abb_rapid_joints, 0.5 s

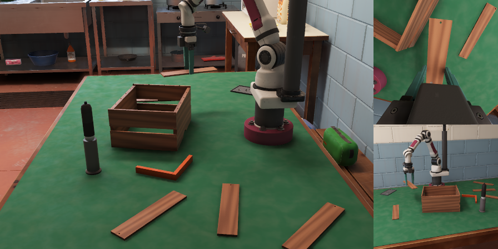R joints 47 23 102 -18 63 -81, 266 -290 931, -1 -1 -100, 29 -96 1, 46. Camera 329 1348 1376, -3 -92 -39, -100 4 -2
MoveAbsJ [47.2,23.4,102.3,-17.8,62.7,-80.9], vmax, fine, tool0;
g_MoveTo 46.0;

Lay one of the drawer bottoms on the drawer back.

MoveAbsJ [30.0,17.0,102.9,-19.5,70.9,-55.9], vmax, fine, tool0;
g_MoveTo 38.0;
